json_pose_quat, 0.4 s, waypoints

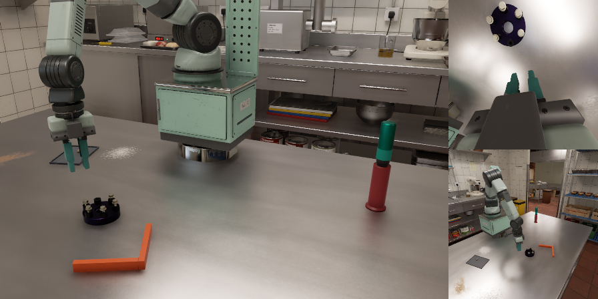R 435 -126 98, 1 6 -100, 82 -56 -2, 22. Camera 1083 568 480, -84 -40 -36, -42 91 0
{"arm": {"position": [0.435, -0.126, 0.098], "rotation": [0.023, -0.884, -0.466, -0.020], "gripper": 0.022}}

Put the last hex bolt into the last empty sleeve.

{"arm": {"position": [0.374, -0.185, 0.104], "rotation": [-0.017, -0.955, -0.284, 0.083]}}
